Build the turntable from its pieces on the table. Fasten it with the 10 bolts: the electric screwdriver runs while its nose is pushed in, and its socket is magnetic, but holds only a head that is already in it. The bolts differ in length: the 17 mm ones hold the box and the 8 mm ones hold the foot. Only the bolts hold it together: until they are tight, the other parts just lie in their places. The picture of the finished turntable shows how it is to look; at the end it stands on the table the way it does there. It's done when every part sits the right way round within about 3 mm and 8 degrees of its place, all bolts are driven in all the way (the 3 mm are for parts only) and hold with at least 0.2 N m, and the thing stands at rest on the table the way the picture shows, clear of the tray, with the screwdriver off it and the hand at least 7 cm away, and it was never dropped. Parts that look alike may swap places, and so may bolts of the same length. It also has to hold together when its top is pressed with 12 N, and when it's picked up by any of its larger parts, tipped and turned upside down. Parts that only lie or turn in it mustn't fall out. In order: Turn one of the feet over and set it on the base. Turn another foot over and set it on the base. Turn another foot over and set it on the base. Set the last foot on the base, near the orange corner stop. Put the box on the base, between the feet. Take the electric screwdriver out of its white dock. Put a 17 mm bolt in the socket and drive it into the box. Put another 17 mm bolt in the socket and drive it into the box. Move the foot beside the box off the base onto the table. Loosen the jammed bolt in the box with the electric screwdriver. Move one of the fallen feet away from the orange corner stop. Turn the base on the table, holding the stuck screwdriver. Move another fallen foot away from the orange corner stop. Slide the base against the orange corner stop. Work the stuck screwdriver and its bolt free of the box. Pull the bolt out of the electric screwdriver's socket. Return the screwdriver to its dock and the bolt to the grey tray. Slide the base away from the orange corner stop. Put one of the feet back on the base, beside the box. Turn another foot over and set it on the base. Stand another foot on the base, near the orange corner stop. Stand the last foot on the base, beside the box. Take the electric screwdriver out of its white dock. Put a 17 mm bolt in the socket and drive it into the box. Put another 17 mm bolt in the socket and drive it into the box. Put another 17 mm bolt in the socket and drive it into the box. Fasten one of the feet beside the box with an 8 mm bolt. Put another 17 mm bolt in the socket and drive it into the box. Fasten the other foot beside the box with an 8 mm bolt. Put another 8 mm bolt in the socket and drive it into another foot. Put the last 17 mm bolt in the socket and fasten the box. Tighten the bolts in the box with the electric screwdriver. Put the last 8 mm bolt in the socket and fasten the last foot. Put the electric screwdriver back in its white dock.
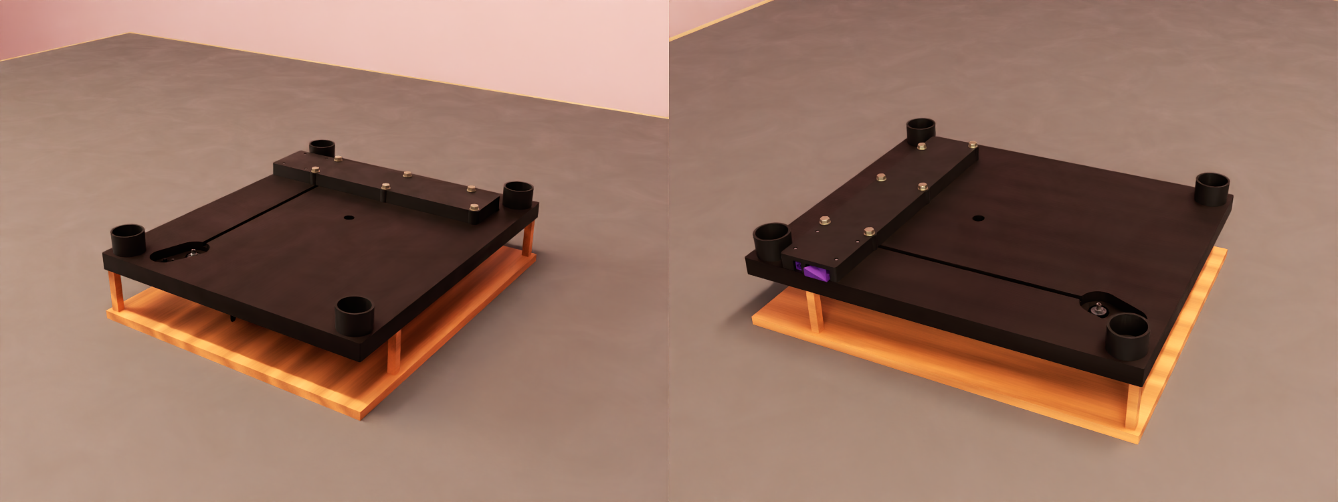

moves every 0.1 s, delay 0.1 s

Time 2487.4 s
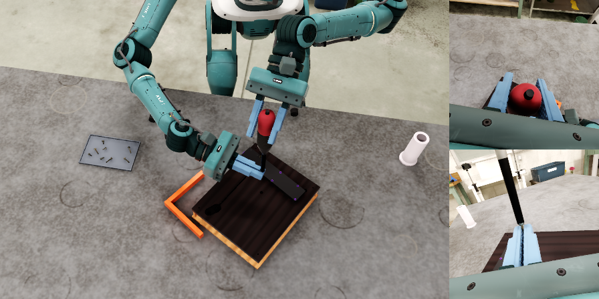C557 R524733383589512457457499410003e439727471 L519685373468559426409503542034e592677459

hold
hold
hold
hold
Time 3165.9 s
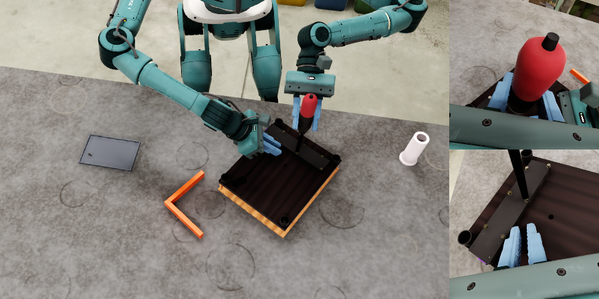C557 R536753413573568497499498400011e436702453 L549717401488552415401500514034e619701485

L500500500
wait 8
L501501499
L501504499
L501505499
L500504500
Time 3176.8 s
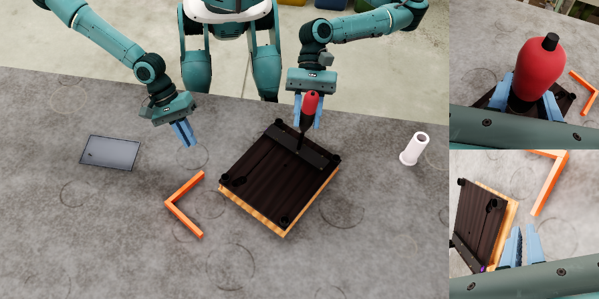C557 R477742410536579450413548514008e396678478 L549714401488552415401500514034e619699484

R463504500512529496500
R462506501512529497500
R462507501513529497500e491509507
R462507501513529497500
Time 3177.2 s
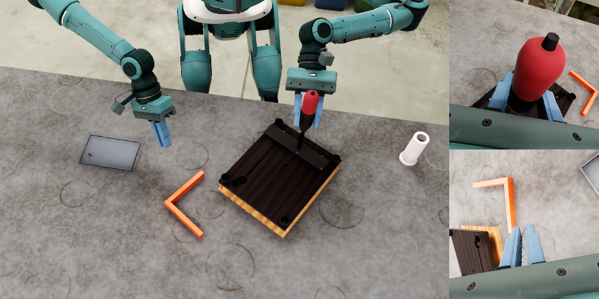C557 R463744410520585452429547553008e393679482 L549714401488552415401500514034e619699484

R462508502513529496500
R463508502512529496500
R462509502512530497500
R463508503513529497500
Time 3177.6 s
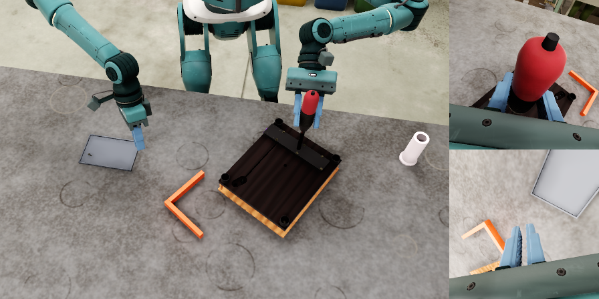C557 R444747410505594465468535588008e389683485 L549714401488552415401500514034e619699484

R464507503513529497500
R465508504512529497500e500499500
R465509504512529497500
R465507504513529497500
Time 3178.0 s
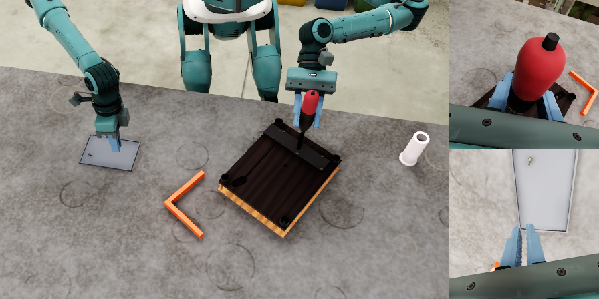C557 R429751411499598481507519598008e389683485 L549714401488552415401500514034e619699484

R465507505513528497500
R471511504510524497500
R480517502507518498500
R488520502504511499500
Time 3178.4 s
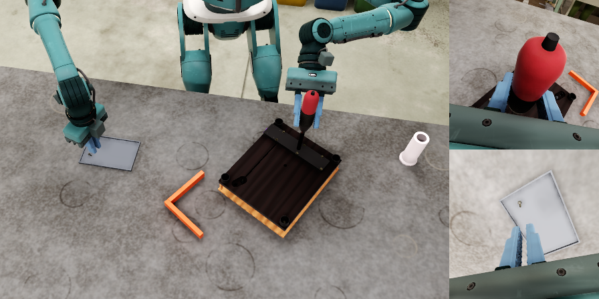C557 R413756413501600501550499587008e389686483 L549714401488552415401500514034e619699484

R496520501
R499513501
hold
R501500500
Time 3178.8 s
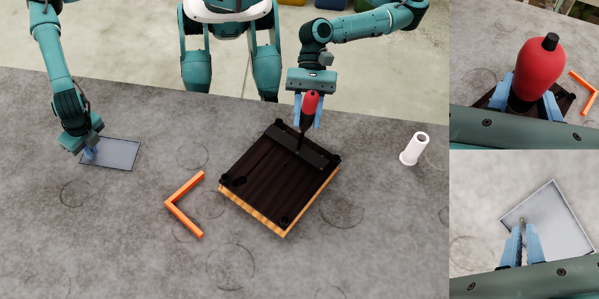C557 R411763413501600503555497583008e390688483 L549714401488552415401500514034e619699484

hold
hold
hold
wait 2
R500500500501500500500
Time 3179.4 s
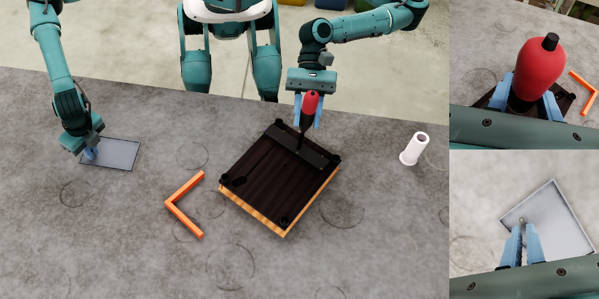C557 R412763413501600503555497583008e390688483 L549714401488552415401500514034e619699484

hold
R500500500500500500500
hold
hold
hold
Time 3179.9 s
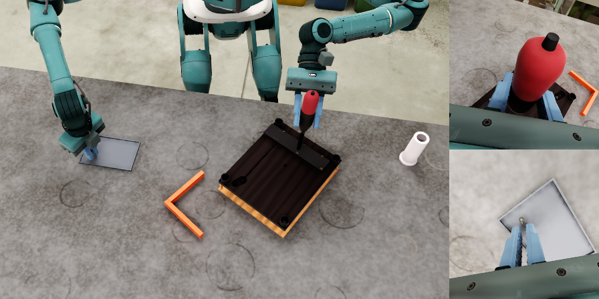C557 R412763413501600503555497583008e390688482 L549714401488552415401500514034e619699484

hold
R499501501
R499504501
R500506501
R500506500
R500504500
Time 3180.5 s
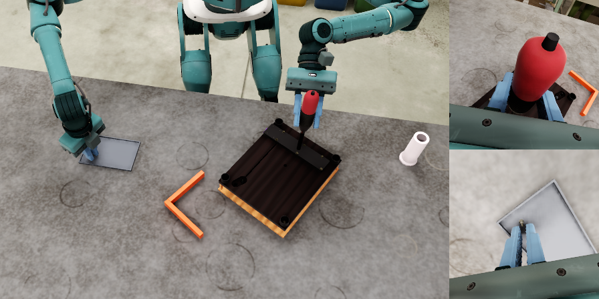C557 R411764413501600503555496583008e390688482 L549714401488552415401500514034e619699484

R500503500
R500502500
R500502500
hold
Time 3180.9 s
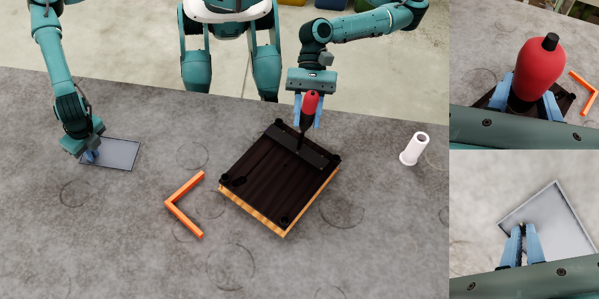C557 R411766413501600503555497583008e390689482 L549714401488552415401500514034e619699484

R500501500500500500492
hold
hold
hold
hold
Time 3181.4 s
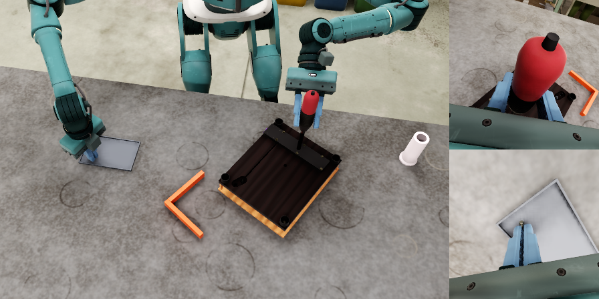C557 R411766413501600503555497583002e390689482 L549714401488552415401500514034e619699484

hold
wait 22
R500496501
R500485501
R504476500499498502500e499488503
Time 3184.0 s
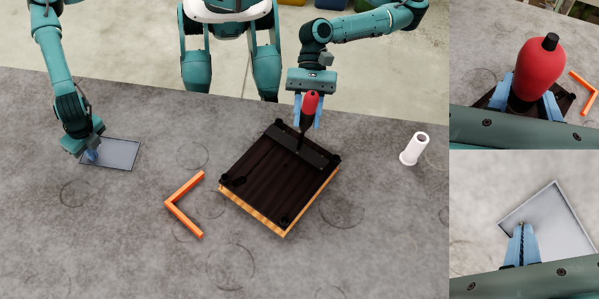C557 R411765413501600503555496583002e390689482 L549714401488552415401500514034e619699484

R514475502497493505500
R526479503494487509500
R537484505492482513500e506494496
R544486505491479516500
